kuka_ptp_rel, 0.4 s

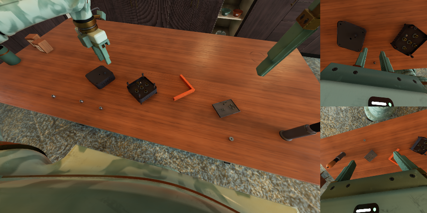R joints 135 46 -81 120 -103 133 -149, 369 -182 356, 0 0 -100, 0 100 0, 110. L joints 109 61 -92 95 132 -115 54, 531 363 168, -1 0 -100, -32 -95 1, 36. Torso joints 225. Base. Head 14 60. Camera 181 16 480, 48 12 -87, 24 -97 0

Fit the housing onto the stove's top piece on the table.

R: PTP_REL {A1 0.00, A2 0.05, A3 0.00, A4 0.03, A5 0.00, A6 0.00, A7 -0.02}
L: PTP_REL {A1 -8.34, A2 -2.38, A3 3.42, A4 -15.61, A5 -7.16, A6 5.80, A7 -21.67}
L: GRIP(24.4)
